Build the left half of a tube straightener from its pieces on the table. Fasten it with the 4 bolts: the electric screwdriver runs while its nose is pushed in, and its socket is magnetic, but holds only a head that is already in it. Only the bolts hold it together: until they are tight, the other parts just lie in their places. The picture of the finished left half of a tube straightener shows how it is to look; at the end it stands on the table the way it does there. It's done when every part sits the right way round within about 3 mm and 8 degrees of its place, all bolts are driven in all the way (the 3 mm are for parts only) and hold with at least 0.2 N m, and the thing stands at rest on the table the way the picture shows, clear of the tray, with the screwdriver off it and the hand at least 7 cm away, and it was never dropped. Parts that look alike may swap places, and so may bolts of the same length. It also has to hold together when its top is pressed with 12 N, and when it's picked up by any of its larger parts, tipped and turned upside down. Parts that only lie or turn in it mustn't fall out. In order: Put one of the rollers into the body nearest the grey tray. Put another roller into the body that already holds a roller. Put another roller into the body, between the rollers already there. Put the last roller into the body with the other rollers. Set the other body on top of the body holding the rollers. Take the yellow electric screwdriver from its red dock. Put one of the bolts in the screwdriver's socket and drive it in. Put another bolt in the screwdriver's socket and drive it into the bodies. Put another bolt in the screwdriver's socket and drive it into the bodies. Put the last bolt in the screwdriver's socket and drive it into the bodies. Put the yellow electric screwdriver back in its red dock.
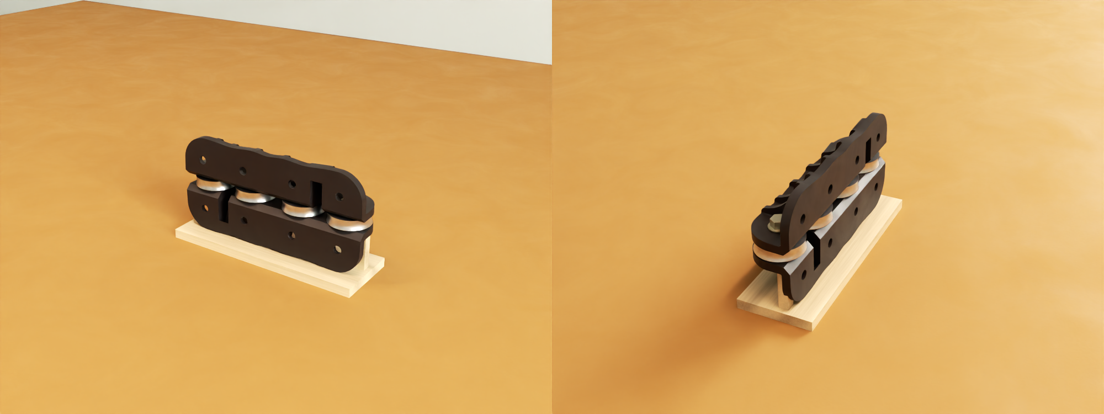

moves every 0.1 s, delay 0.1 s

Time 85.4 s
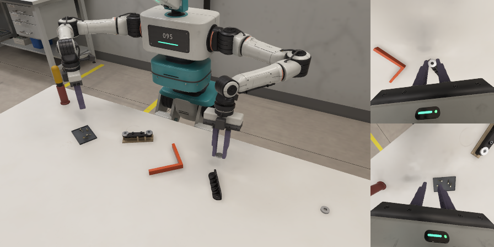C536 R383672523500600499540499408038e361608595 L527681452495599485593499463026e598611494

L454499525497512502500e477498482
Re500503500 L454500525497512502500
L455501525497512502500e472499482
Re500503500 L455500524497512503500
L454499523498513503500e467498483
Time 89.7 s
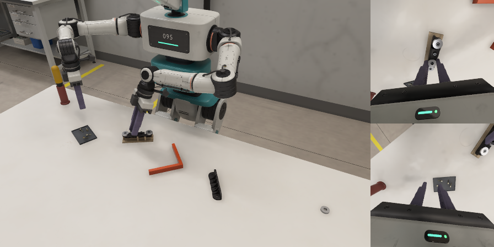C536 R383672523500600499540499408038e361609595 L442688497467593484541500409026e532619475

L499501499504500489500
L499502499506500485500
L499502500507500483500
L500502501507500485500
L501503501505500489500
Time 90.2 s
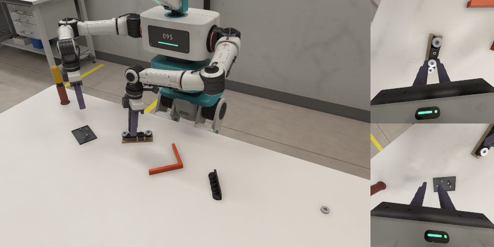C536 R383672523500600499540499408038e361609595 L441689497488599494541499409026e521617477

L502503500503500493500
hold
L500501500
hold
hold
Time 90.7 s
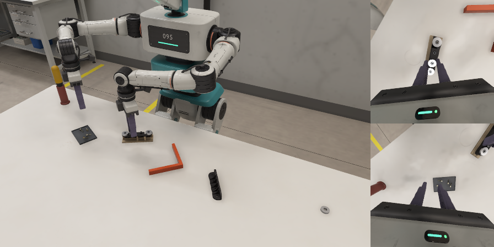C536 R383672523500600499540499408038e361609595 L442690497500600499541499409026e515617479

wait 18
L500500500500500500514
L500500500500500500512
hold
hold
hold
L501494500
L502484499500500500504
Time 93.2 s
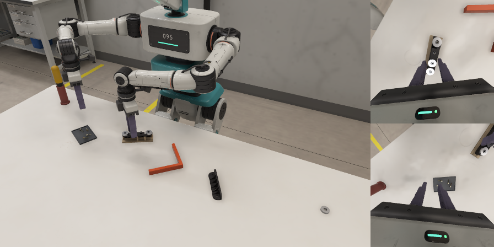C536 R383672523500600499540499408038e361609595 L442690497500600499541500409038e515617479

L511479493500497500500
L526479485500493501500
L538485478499490501500
L544493475499489501500
L546499475500489501500e551496492
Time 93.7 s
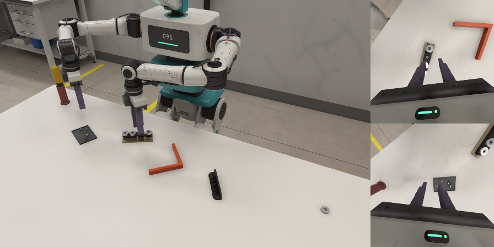C536 R383672523500600499540499408038e361609595 L452681491498600498550499413042e526612475

L547500475500488501500
L547500475499488501500
L546501474499488501500
L546501474499488501500
L546500475499488500500
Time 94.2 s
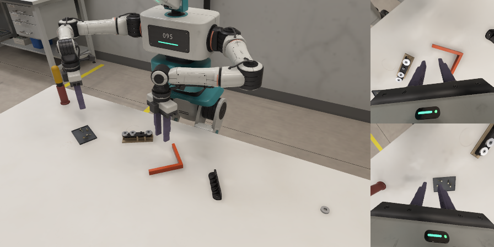C536 R383672523500600499540499408038e361609595 L478680477496600496568500427042e556611474

L546500475498488500500
L546501473498488500500
L546501474499488501500
L546500476499489501500
L547500476498489500500
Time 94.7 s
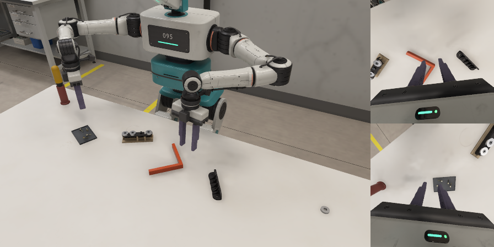C536 R383672523500600499540499408038e361609595 L503681462495600493583500444042e581612482

L547500475498488500500
L546500474498488500500
L545501474498488500500
L545501474498488500500
L546501474498488500500
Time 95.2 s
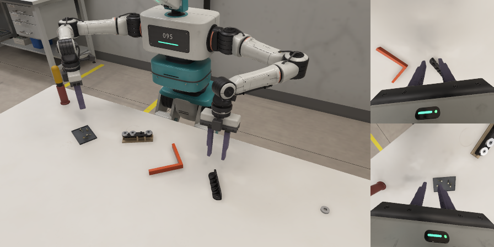C536 R383672523500600499540499408038e361609595 L529681448496599488593500464042e597612494

L546501474498488500500
L546501474498488500500
L546501474498488500500
L546501474497488500500
L546501474497488500500
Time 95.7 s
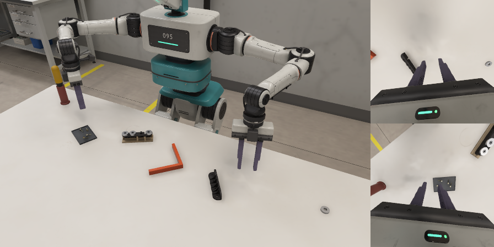C536 R383672523500600499540499408038e361609595 L554681434498599485599500487042e605611502

L546501474498488499500
L546501474498488499500
L545501475497488499500
L545501476497488499500
L545502477498488499500
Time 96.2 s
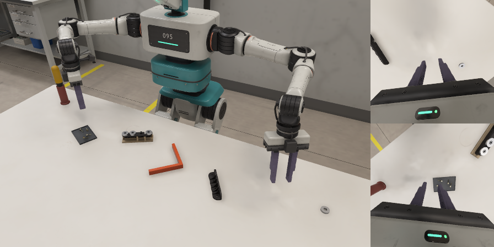C536 R383672523500600499540499408038e361609595 L580682420502598481600500510042e606612503

L546502476498489499500
L546502474497489499500
L542506476497489499500e484501483
L536512480498491499500
L525519486498494499500
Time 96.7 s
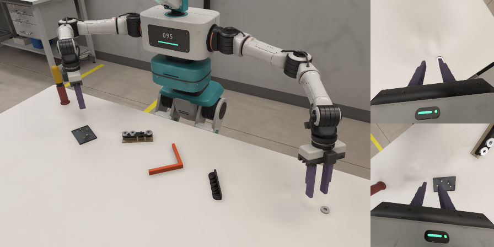C536 R383672523500600499540499408038e361608595 L605684407507597479595500531042e600613496

L513524492499497499500
L505521495
L501516497
L500510499
L500504500
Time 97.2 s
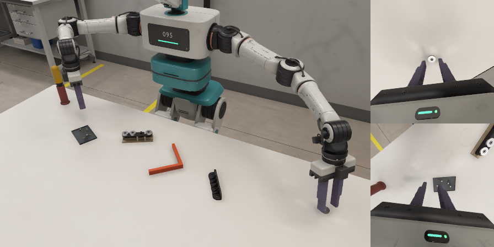C536 R383672523500600499540499408038e361608595 L612695402509597478593500537042e592618490

hold
hold
hold
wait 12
L500503500500499500500
L500506499
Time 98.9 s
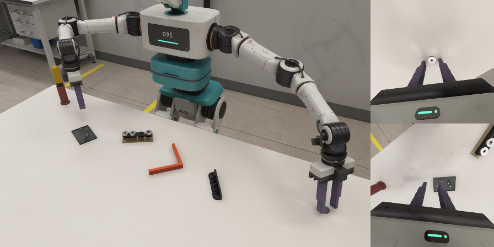C536 R383672523500600499540499408038e361608595 L612695402509597478593500537042e592618490

L500507499
L500506500
L500504500
hold
hold
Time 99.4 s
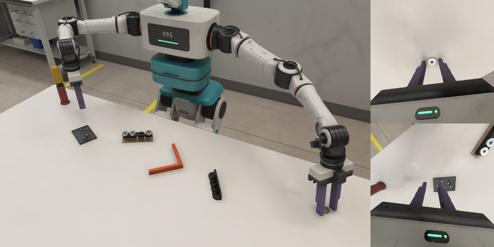C536 R383672523500600499540499408038e361608595 L613698402509597478593500537042e591619489

L500502500500500500474
hold
hold
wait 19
L500501500
L500492500
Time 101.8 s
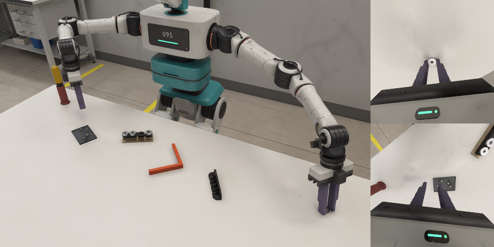C536 R383672523500600499540499408038e361608595 L613698402509597478593500538026e591619489

L499481500
L492469504501502500500
L483463508501505500500
L473469515502507501500
L463481523503510501500
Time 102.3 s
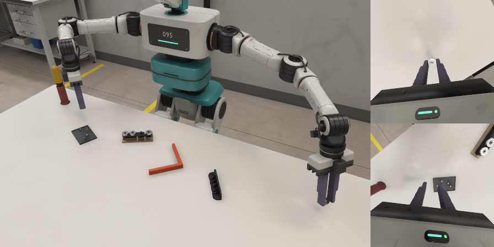C536 R383672523500600499540499408038e361608595 L609686404509597478594499534026e597614493

L457491526503512501500
L455497527503512502500
L454500527504512502500
L453501526504512501500
L453501526504512501500
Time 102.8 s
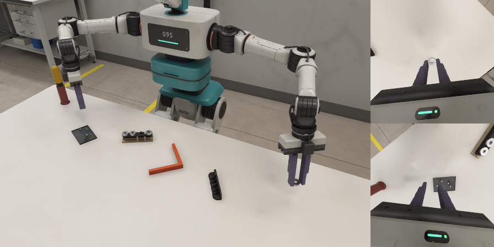C536 R383672523500600499540499408038e361608595 L586680417503598481599499514026e605611502

L454501526504512501500
L454501526504512501500
L454501525504512501500
L455501525504512500500
L455502525504512500500
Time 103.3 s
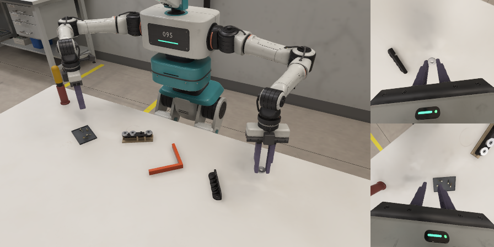C536 R383672523500600499540499408038e361608595 L558680433499599487599499489026e604611501

L456502525504512500500e489500488
L456501526503512500500
L456501526503512499500
L456502526504512499500
L455500526504512500500e478503481
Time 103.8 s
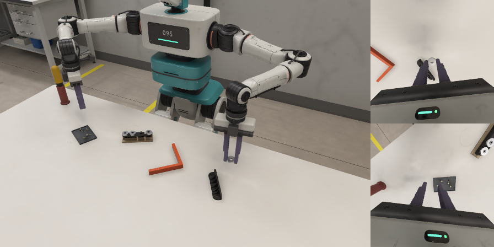C536 R383672523500600499540500408038e361607595 L536681446499600493595499468026e598612495

L454500527503512500500
L455500526502512499500
L456500525503512499500
L456500525503511499500e464502480
L455500525503512498500
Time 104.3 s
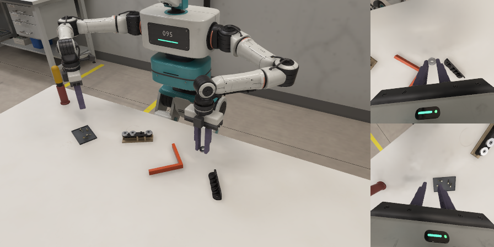C536 R383672523500600499540499408038e361607595 L512681460500600499585499447026e584615484

L456499525503512498500
L457500526502512499500
L457501526502512499500
L457501525502511499500
L456501524502511498500
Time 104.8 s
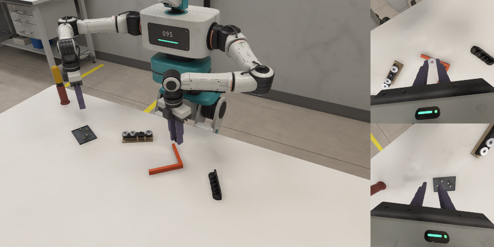C536 R383672523500600499540499408038e361607595 L487681475504600503571499429026e560617475

L455501524502512498500
L455499524502512498500
L457498524502512499500
L460499522501511499500
L463501520501510499500
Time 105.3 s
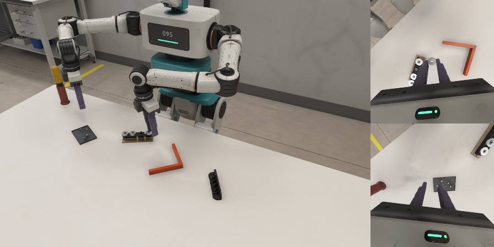C536 R383672523500600499540499408038e361607595 L463681488509599506553500415026e531618475

L470505516501508499500
L479510512500506499500
L488513507500504500500
L495513503
L499508501
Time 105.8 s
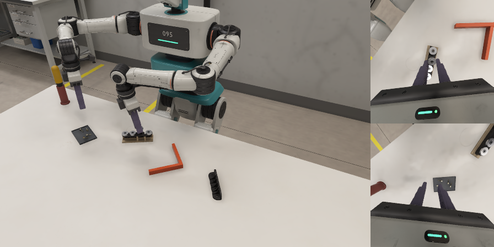C536 R383672523500600499540499408038e361607595 L449685496513599505541500409026e514619480

hold
hold
L500500500
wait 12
L500501500
L500503500
L501504500
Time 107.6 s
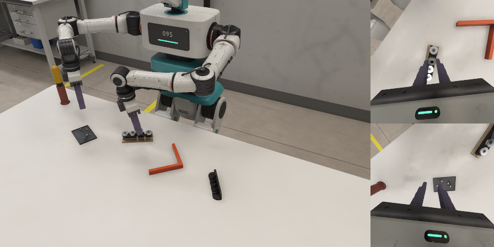C536 R383672523500600499540499408038e361607595 L448687497513599506541500409026e514620480

L501503501
hold
L502501501
L502501501499500501500
L502500501498500503500
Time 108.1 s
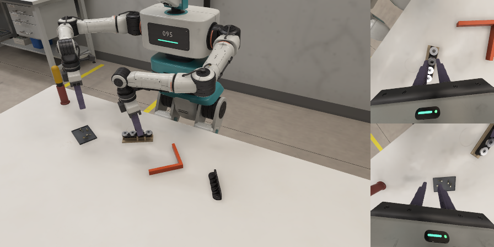C536 R383672523500600499540499408038e361607595 L449688497512599505540500409026e515621480

L501500501496500508500
L501500500494500514500
L501501500494500516500
L501502500494500516500
L500503500495500513500
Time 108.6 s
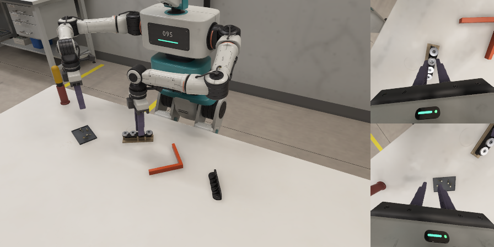C536 R383672523500600499540499408038e361607595 L450689497490599495541500409026e526622477

L499503500496500510500
L499502500498500506500
L499501500499500502500
hold
hold
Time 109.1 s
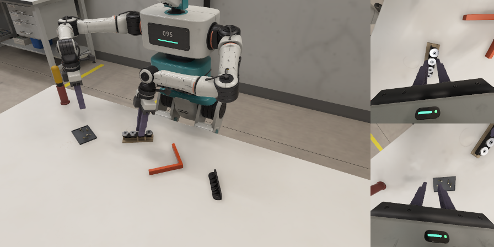C536 R383672523500600499540499408038e361607595 L450689497478597490541500409026e535624476

hold
hold
hold
hold
hold
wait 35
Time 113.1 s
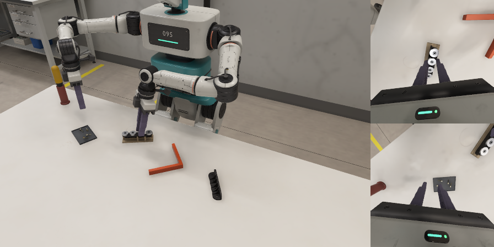C536 R383672523500600499540499408038e361607595 L449689497478597490541500409026e534624476

hold
hold
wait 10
L500501500500500500515
L500501500500500500512
hold
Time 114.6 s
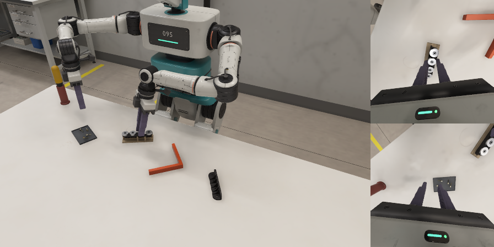C536 R383672523500600499540499408038e361607595 L449689497478597490541500409027e534624476

hold
L500497500
L501488499
L505479495500497500500
L517477485501492499500
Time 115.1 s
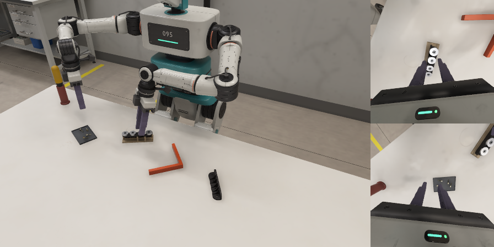C536 R383672523500600499540499408038e361607595 L450686497478597490541500409038e534623475

L528481476501487498508
L534492470502484497500
L537499468502483497500
L539503466502482496500
L538503466503482497500
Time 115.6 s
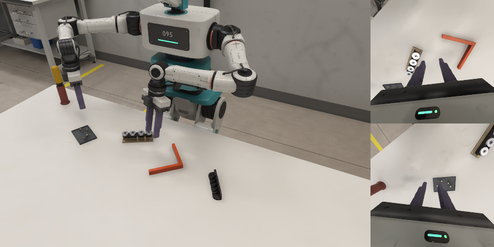C536 R383672523500600499540499408038e361607595 L469680480486598487567500426046e552618474

L537502466503482497500
L537502466502482497500
L537502467502482497500
L537502466503482498500
L537501467503482498500
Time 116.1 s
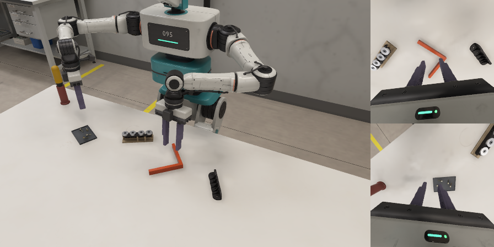C536 R383672523500600499540499408038e361607595 L487681463494599489587500450046e565617476

L538501468503482498500
L538500468503482498500
L538500467503482499500
L537501466503482499500
L536502467503482499500
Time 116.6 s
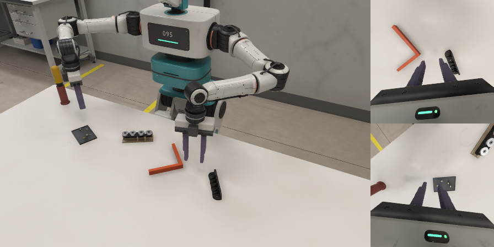C536 R383672523500600499540499408038e361607595 L508682445499600495599500483046e576616480

L534503470503483499500
L530506475502486499500
L521513482501490500500e502500501
L512518489501494500500
L505517495
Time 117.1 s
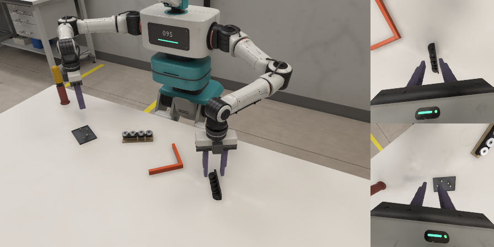C536 R383672523500600499540499408038e361607595 L523686431500600500600500509046e579616482

L501512499
L500505500
hold
hold
hold
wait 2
